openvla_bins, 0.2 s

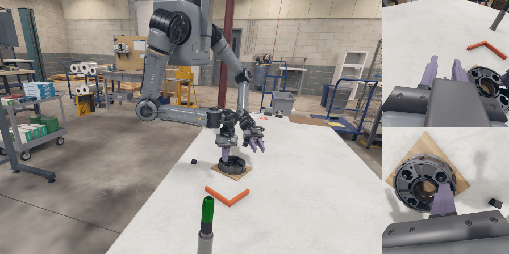R 165 153 1014, -3 94 34, -96 7 -28, 0. L 337 109 1034, 7 59 -81, -100 0 -8, 31. Base. Camera 549, 4 -94 -34

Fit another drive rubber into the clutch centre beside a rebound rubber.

128 114 123 128 129 128 109 128 128 128 128 128 128 84 128 128 128
